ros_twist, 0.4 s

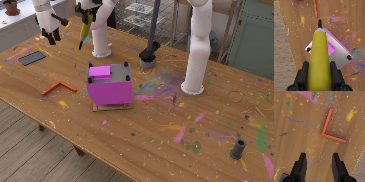R 417 -317 286, 0 18 -98, 95 29 5, 42. L 406 -65 463, 7 -16 -98, -98 15 -10, 33. Camera 1132 648 928, -63 -41 -66, -55 84 1

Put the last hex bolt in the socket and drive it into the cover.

right_twist: {linear: {x: -0.021, y: -0.034, z: 0.088}, angular: {x: -0.33, y: -0.05, z: 0.43}}
right_gripper: {position: 0.062}
left_twist: {linear: {x: -0.072, y: 0.050, z: -0.020}, angular: {x: 0.75, y: -0.18, z: -0.53}}
left_gripper: {position: 0.000}
